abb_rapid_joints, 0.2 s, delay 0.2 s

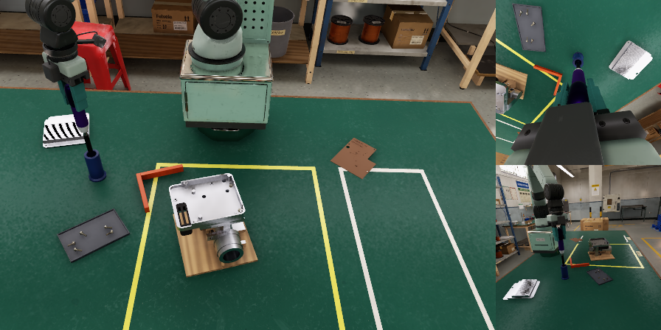R joints 73 24 25 117 -15 41 0, 256 -359 257, 2 -1 -100, -63 -78 -1, 34. Camera 1090 14 869, -72 4 -70, 1 100 5
MoveAbsJ [72.6,24.5,24.6,117.0,-14.6,40.7,-0.2], vmax, fine, tool0;
g_MoveTo 34.0;

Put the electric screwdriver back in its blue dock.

MoveAbsJ [71.3,28.8,23.2,118.6,-18.4,35.2,3.1], vmax, fine, tool0;
g_MoveTo 26.4;
